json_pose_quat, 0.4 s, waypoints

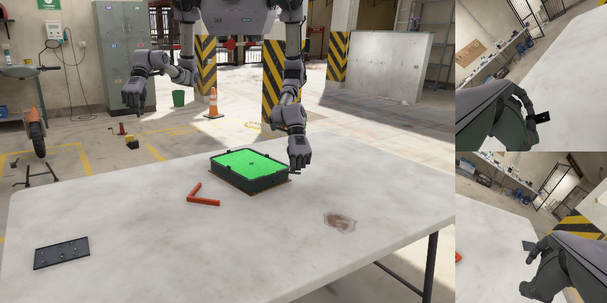R 401 -268 321, 9 2 -100, 98 17 9, 18, tips 15 23 124, 22 69 125, 5 44 74, -11 40 66, -27 38 60. L 331 318 128, 3 0 -100, -93 -38 -3, 0, tips 16 -37 108, 22 -55 109, 5 -44 67, -12 -42 59, -27 -39 54. Base. Camera 1440 470 641, -87 -32 -37, -34 94 -1
{"right": {"position": [0.401, -0.268, 0.321], "rotation": [0.026, 0.641, 0.766, 0.036], "gripper": 0.018, "thumb": [0.015, 0.023, 0.124], "index": [0.022, 0.069, 0.125], "middle": [0.005, 0.044, 0.074], "ring": [-0.011, 0.040, 0.066], "little": [-0.027, 0.038, 0.060]}, "left": {"position": [0.331, 0.318, 0.128], "rotation": [0.011, -0.829, 0.558, -0.013], "gripper": 0.000, "thumb": [0.016, -0.037, 0.108], "index": [0.022, -0.055, 0.109], "middle": [0.005, -0.044, 0.067], "ring": [-0.012, -0.042, 0.059], "little": [-0.027, -0.039, 0.054]}, "base": [0.000, 0.000, 0.000]}

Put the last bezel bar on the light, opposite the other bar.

{"right": {"ring": [-0.012, 0.039, 0.066]}, "left": {"position": [0.315, 0.297, 0.123], "rotation": [0.013, -0.688, 0.726, -0.024], "gripper": 0.001, "thumb": [0.017, -0.039, 0.107], "index": [0.022, -0.053, 0.108], "little": [-0.028, -0.039, 0.054]}}
